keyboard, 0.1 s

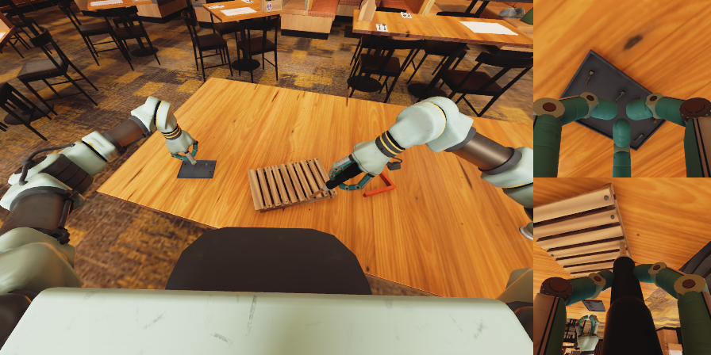R 215 437 313, -43 90 5, -47 -18 -86, 22, tips 0 -17 146, 22 9 146, -14 8 146. L -311 552 495, 5 99 12, 39 -13 91, 12, tips 0 14 132, 12 -7 133, -12 -7 133. Base. Camera 599, 0 81 59, 100 0 0

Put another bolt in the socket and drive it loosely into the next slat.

R> a3 r9 l2 x15
